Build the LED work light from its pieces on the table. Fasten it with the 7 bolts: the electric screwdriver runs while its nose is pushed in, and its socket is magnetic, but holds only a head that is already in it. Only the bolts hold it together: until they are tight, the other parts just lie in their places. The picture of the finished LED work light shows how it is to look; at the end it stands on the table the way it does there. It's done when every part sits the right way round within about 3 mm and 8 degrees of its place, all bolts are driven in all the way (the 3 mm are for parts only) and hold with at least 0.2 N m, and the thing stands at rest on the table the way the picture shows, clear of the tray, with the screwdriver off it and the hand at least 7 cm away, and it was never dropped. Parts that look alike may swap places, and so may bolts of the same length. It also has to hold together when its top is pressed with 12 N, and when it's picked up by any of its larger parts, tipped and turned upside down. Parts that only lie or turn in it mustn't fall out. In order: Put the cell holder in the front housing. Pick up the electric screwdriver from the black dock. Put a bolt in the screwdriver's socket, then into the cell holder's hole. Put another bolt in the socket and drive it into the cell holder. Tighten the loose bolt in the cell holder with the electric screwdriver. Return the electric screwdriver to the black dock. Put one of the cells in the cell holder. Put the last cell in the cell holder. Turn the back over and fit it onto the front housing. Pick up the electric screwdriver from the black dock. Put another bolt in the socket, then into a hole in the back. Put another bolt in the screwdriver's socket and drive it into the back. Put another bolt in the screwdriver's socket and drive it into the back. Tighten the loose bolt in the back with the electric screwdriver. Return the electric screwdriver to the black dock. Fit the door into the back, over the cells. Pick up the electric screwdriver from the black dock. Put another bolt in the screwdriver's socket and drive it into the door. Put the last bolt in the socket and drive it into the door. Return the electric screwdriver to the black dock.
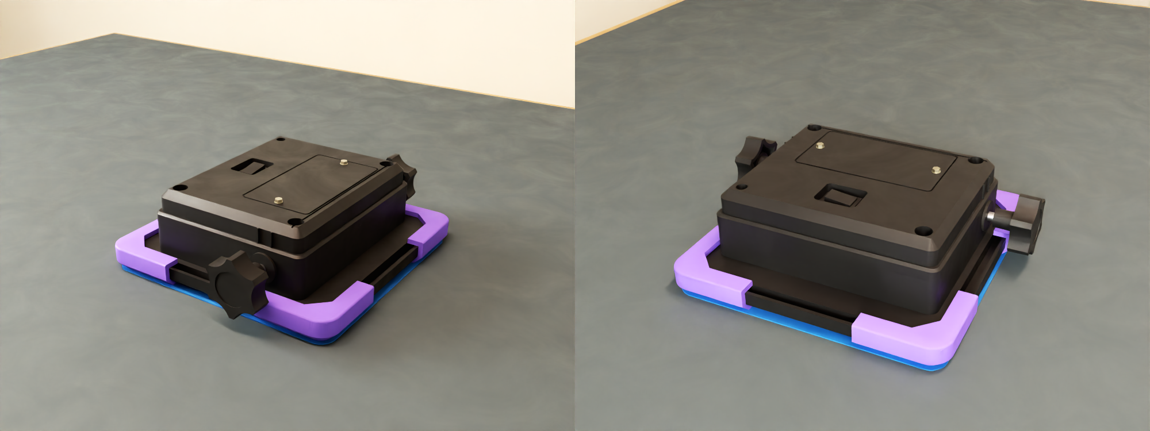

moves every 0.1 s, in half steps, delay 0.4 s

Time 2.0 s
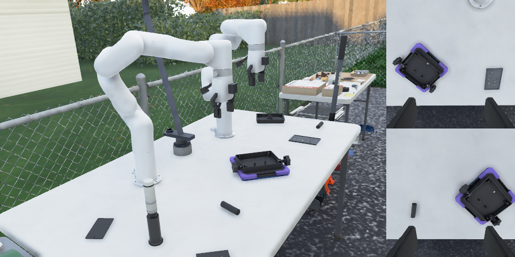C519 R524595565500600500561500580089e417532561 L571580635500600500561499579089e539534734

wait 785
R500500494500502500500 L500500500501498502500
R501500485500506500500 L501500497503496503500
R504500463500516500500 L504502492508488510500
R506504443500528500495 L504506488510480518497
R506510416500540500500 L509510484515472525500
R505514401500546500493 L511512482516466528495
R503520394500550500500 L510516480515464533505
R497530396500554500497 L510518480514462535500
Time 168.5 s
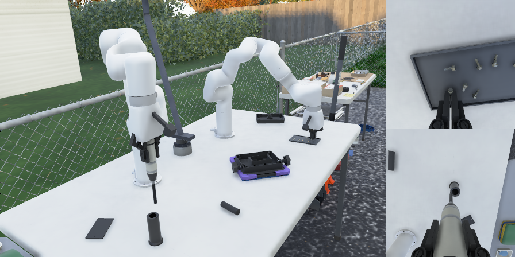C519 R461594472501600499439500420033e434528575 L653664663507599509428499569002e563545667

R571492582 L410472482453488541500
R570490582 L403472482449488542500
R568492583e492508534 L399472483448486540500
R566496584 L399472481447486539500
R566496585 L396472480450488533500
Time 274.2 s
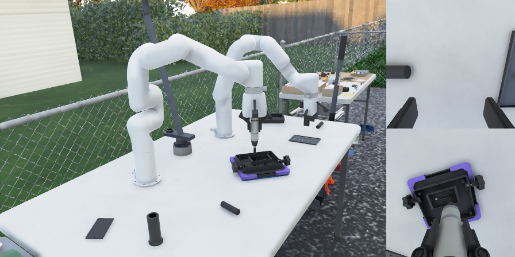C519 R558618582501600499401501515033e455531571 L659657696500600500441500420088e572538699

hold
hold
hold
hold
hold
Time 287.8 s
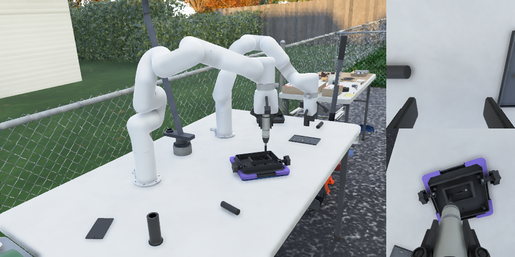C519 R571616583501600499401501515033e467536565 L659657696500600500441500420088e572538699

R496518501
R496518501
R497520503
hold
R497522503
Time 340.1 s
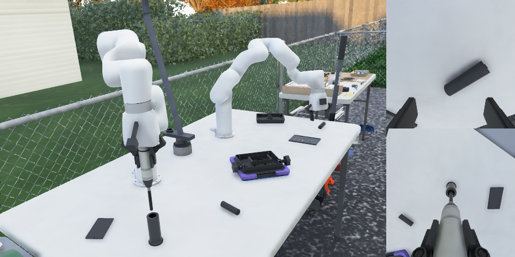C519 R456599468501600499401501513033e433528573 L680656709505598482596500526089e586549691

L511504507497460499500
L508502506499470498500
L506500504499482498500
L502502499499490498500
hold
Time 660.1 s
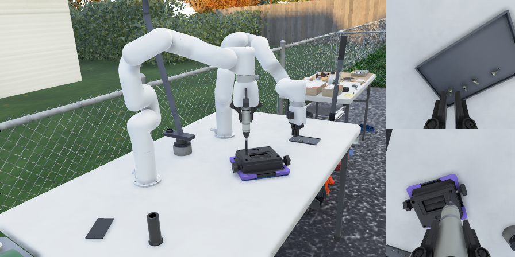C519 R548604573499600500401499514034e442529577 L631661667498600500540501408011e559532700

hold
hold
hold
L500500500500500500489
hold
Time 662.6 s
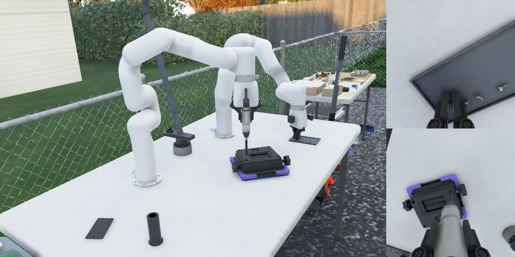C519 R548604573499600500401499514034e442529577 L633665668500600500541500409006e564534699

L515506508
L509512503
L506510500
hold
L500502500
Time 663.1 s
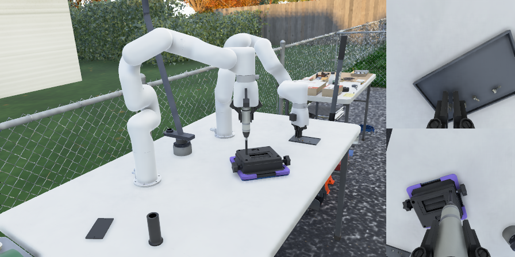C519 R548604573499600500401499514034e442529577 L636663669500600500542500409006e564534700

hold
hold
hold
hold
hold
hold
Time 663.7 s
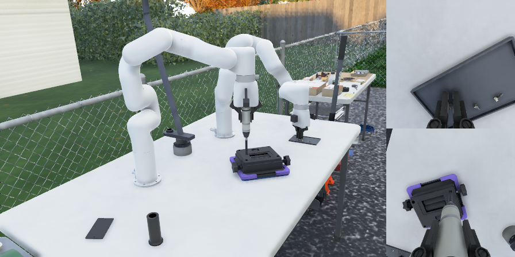C519 R548604573499600500401499514034e442529577 L637665670500600500541500409006e566535700

hold
L500500500500500500514
L500500500500500500505
hold
hold
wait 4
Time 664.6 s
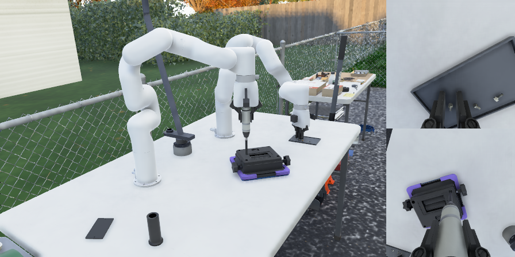C519 R548604573499600500401499514034e442529577 L637665670500600500541500409011e566535700

hold
L500496500
L500492500
L497484499
L491480497499500503503
L480478492496500508500
L471480489496500512500
L473486488496502512500
L482488491496502508494
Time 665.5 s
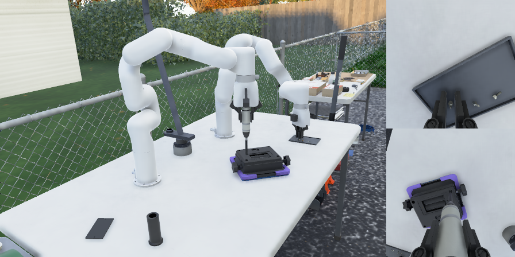C519 R548604573499600500401499514034e442529577 L637663669500600500541500409011e564534700

L491494497
hold
hold
L502500499
hold
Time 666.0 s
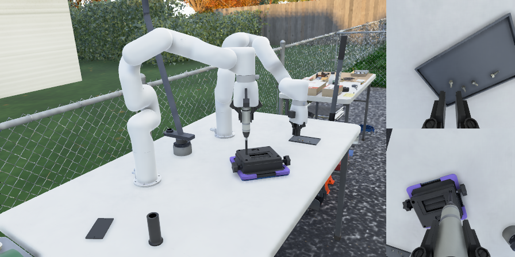C519 R548604573499600500401499514034e442529577 L631659667493600497541500409014e560533700

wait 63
L500506500
L502512499500498500500
L500520500
L499522498
L497520499
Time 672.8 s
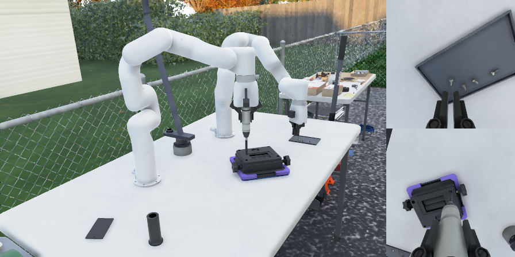C519 R548604573499600500401499514034e442529577 L631659667492600497541500409007e560532700

L499514498
L500512500
L500510500
L500508500
hold
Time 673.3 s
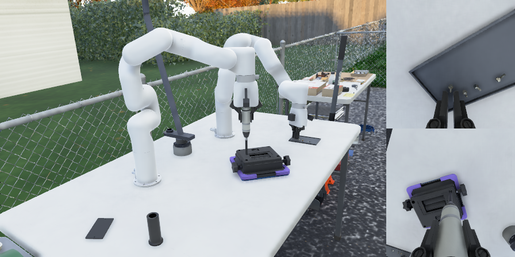C519 R548604573499600500401499514034e442529577 L631664667492600497541500409007e563534700

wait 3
L498502501501500502495
hold
hold
L498502501500500500494
hold
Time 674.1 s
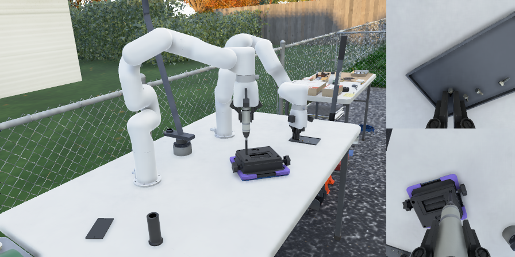C519 R548604573499600500401499514034e442529577 L631666667492600497542500409007e565534700

L500502500
hold
hold
hold
hold
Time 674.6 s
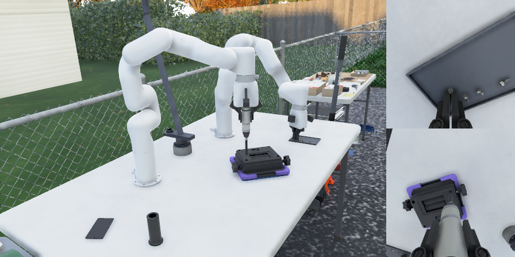C519 R548604573499600500401499514034e442529577 L631666667492600497542500409002e565534700

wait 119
R501498504500498500500 L500498500
R503496508500496500500 L500494500
R504494518500494500500 L498484501500502500500
R506490525500490500500 L497476499500508500500
R509488535500486500500 L495470497500520500500
R511486540500482500500 L490474495500534500500
R511488545500480500500 L485478494500548500500
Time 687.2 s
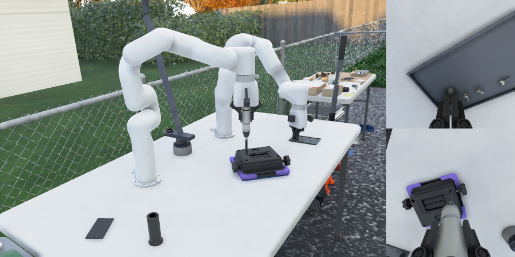C519 R548603574499600500401499513034e442529577 L631665667492600497542501409002e565534700

R510488543500480500500 L479488494501558502500
R510488543500482500500 L479490492500566500500
R511488547500482500500 L475492494500570500500
R512488549500482500500 L475492494500570500500
R511490547500480500500 L477492493500570500500
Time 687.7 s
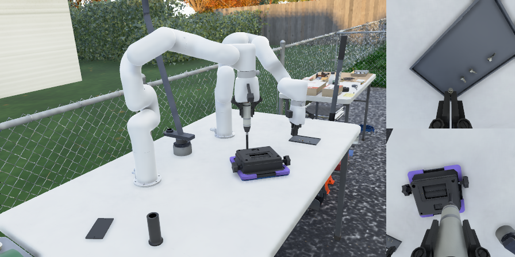C519 R550601583499600500400499498034e444529577 L628659666491600499515501401002e559532700

R513488546499480498500 L474492492500572500500
R513490546500480500500 L472492492500570500500
R513492546500482500500 L472490490500570500500
R513488546500482500500 L472492492500570500500
R513490546500482500500 L475492494498568501500
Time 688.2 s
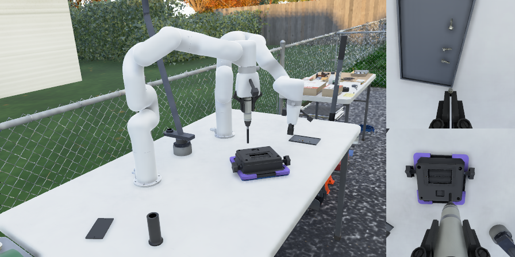C519 R553598595500600499402499481034e448529576 L622657664492600504454500411002e553531699

R513488546502480499500 L473494490493568498500
R513490546500480500500 L473492490486564496500
R513492546500480500500 L471492489475560496500
R511494547500482500500 L470490487463554496500
R513492544500482500500 L466490486455552498500
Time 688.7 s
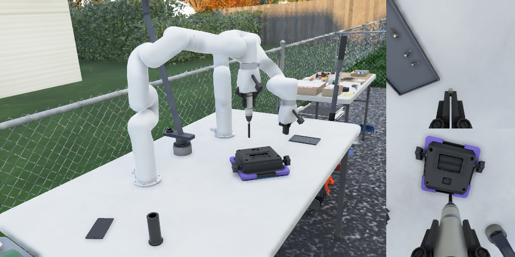C519 R556596607499600499406499465034e454531576 L615655662496600507411500455002e546529699

R513490544500480500500 L464490487450550502500
R511494545500480500500 L461490485447546505500
R513496546502482499500 L459488484445546512500e506500511
R513496544500482500500 L456486481448546515500
R515496544500482500500 L452484482449546519500
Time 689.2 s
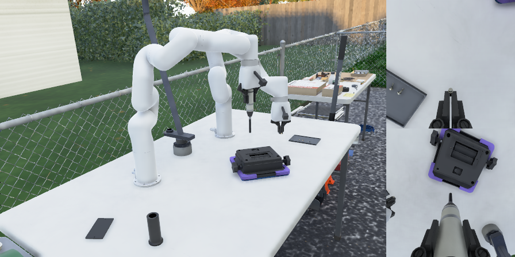C519 R560595619499600499414499450034e461533577 L607652659497598480400498505002e533528702

R512496549499480498500 L448484484449546525500
R513498546499480498500 L444486483451546531500
R513502546500480500500 L435488482454546534500
R513502546500482500500 L424488481459546537500
R511502545500484500500 L422490482464544537500
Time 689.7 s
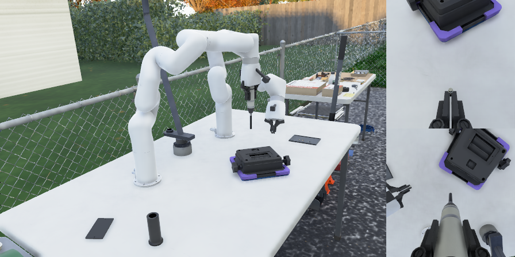C519 R563594630500600499423499436034e469536579 L595649654472578445411500545002e535528705

R509504539502484499500 L425494483470540535500
R507504527500488500500 L440496484476532529500
R506500517500492500500 L456498489484522520500
R502498512 L475500496492512513500
hold
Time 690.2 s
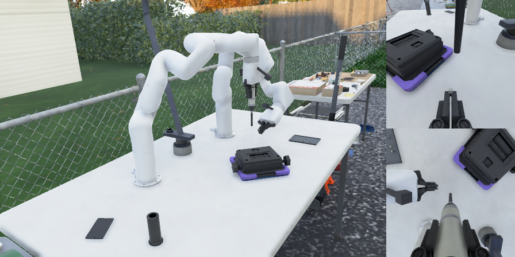C519 R566595642500600499435499424034e477542583 L577646649431542441435500576002e558532700

R501498502 L496502499
hold
hold
hold
hold
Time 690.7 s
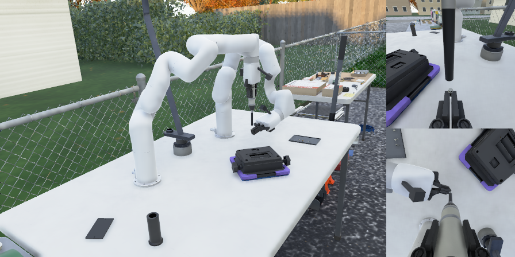C519 R567595646500600499439499421034e480544585 L569645647419527448446500584002e569537696

hold
hold
R500498500500498500500
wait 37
R500502500
R498506501
R498514501
R498516501
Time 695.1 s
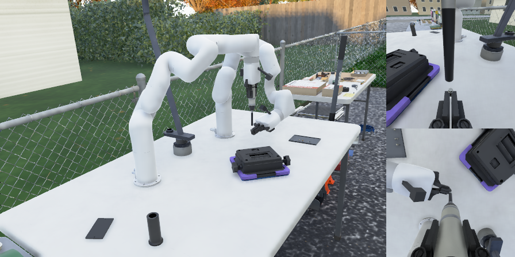C519 R567595646500600499440499420034e480544585 L569646647419527448446500584002e569537696

R498514501
R501508502 L500498500
R502504499
R500506500
R500504500
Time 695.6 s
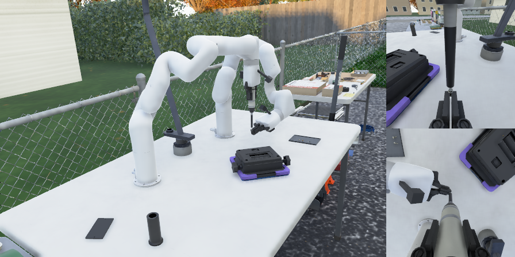C519 R566599646500600499440499420034e480544585 L569646647419527448446500584002e569537696

hold
R500500500
hold
hold
hold
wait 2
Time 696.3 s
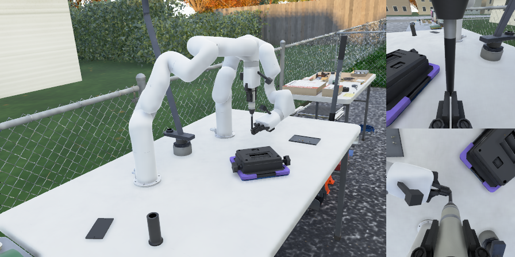C519 R567600646500600499440499420034e480544584 L569646647419527448446500584002e569537696

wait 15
R498500501500512500500
R500500500500534500500
R500500500500552500500
R502500499499562498500
R502500499499566498500
R500500500500568500500
R502500499500570500500
R500500500500570500500
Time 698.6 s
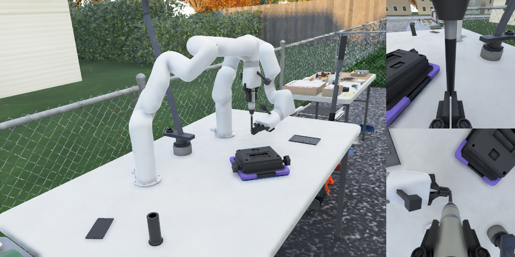C519 R566600646499600499424499434034e480544585 L569646647419527448446500584002e569537696

R501500502499572498500
R500500500499574498500
R500500500500552500500
R500500500500508500500
R500498500500482500500
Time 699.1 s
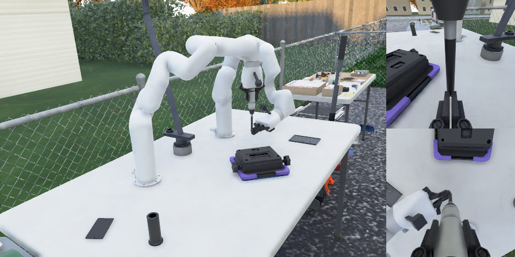C519 R567600646499600499401499489034e479543587 L569646647419527448446500584002e569537696

R500498500499482498500
R500498500500492500500
R500496500500496500500
R500496500
hold
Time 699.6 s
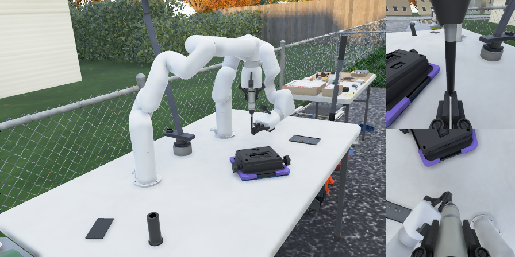C519 R567601646499600499402499518034e478543588 L569645647419527448446500584002e569537696

hold
hold
hold
hold
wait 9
R500496500
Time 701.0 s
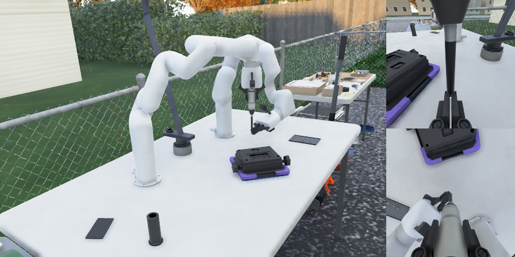C519 R567601646499600499401499514034e478543588 L569645647419527448446500584002e569537696

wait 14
L500502500500500500514
hold
hold
L500500500500500500497
hold
R500498500
R499492498
R503484495
R504478486
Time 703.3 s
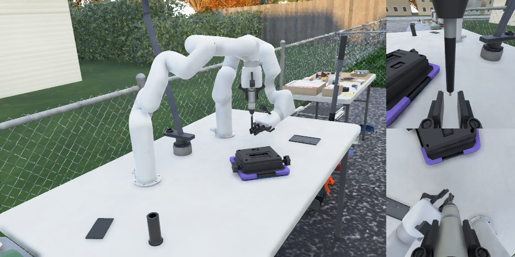C519 R567600646499600499401500514034e478543588 L569646647419527448446500584020e569537696

R508476468
R514478447
R520486426
R521496411
R523504398
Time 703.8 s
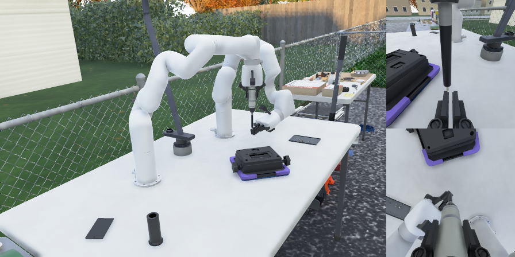C519 R567598644499600499401499514034e478543587 L569646647419527448446500584005e569537696

R522506396
R522512394
R523512393
R524516395
R526520394e504502467
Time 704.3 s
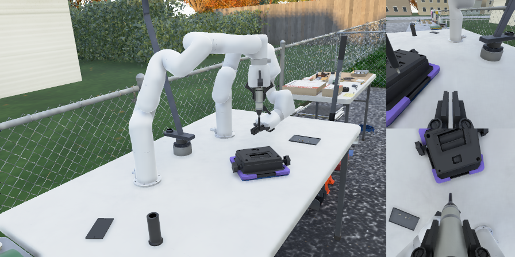C519 R572596623499600499401499514034e475540581 L569646647419527448446500584005e569537696

R526522394
R523522399
R520518420
R516516434499500498500
R511512456
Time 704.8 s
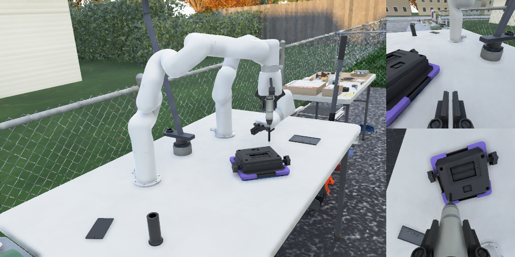C519 R579601595499600499401499514034e474539574 L569646647419527448446500584005e569537696

R506506475
R503502491
hold
hold
hold
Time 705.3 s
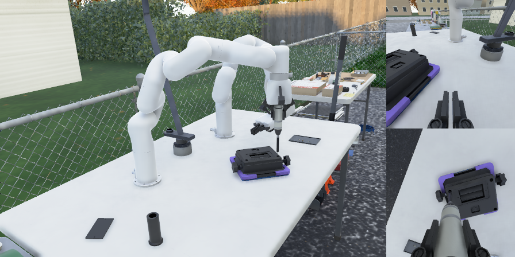C519 R583605578500600500401500514034e477541569 L569646647419527448446500584005e569537696

hold
hold
hold
hold
hold
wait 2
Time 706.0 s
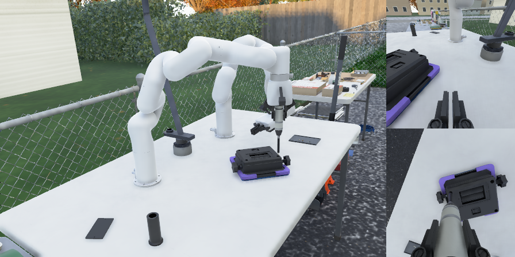C519 R583606577500600499401500514034e477541568 L569646647419527448446500584005e569537696

hold
hold
hold
hold
hold
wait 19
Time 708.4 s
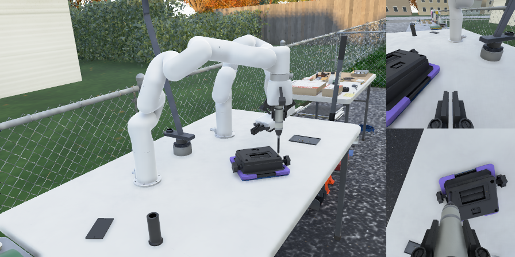C519 R583606577500600499401500514034e477541568 L569646647419527448446500584005e569537696

hold
hold
hold
hold
hold
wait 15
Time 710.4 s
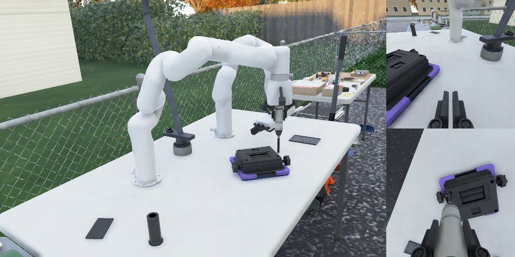C519 R583606577500600499401500514034e477541568 L569646647419527448446500584005e569537696

hold
hold
hold
hold
hold
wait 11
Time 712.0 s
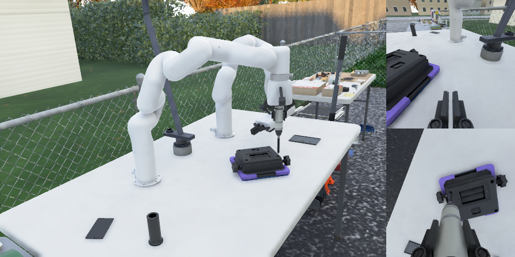C519 R583606577500600499401500514034e477541568 L569646647419527448446500584005e569537696

hold
hold
hold
hold
hold
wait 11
